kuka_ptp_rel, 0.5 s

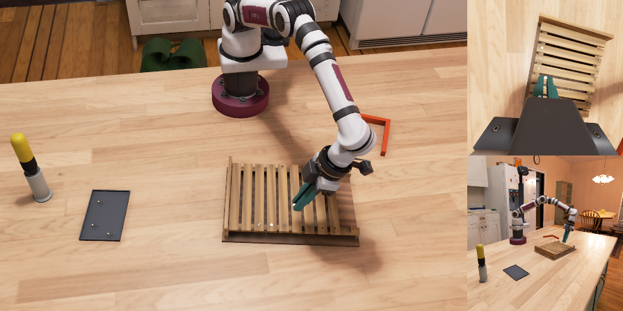R joints -16 56 60 -44 91 88, 481 61 105, -12 -33 -93, -99 7 10, 6. Camera 1131 -171 995, -67 9 -74, 13 99 0

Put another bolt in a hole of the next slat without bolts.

PTP_REL {A1 -7.94, A2 9.40, A3 -12.90, A4 -6.54, A5 3.52, A6 4.59}
GRIP(3.8)
